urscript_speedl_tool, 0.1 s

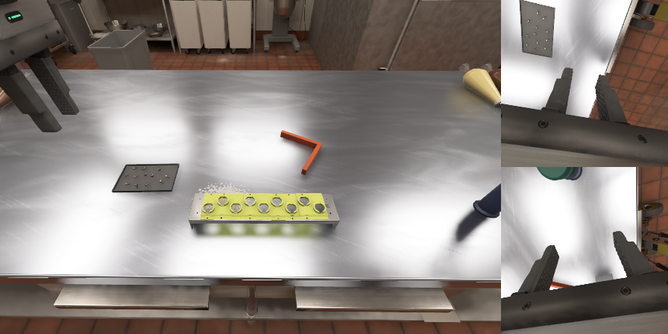R 459 192 289, 0 100 0, -1 0 -100, 71. L -252 155 254, 0 100 0, 0 0 -100, 31. Base. Head 0 45. Camera 437, 0 71 71, 100 0 0

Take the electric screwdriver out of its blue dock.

speedl(in_tool([0.192, -0.015, -0.077, 0.00, -0.04, -0.01]), a=5) # right
rq_move(92) # right
speedl(in_tool([0.000, 0.000, 0.000, 0.00, 0.00, 0.00]), a=5) # left
rq_move(184) # left
set_base([0.000, 0.000, 0.00])
set_head([0.00, 0.00])
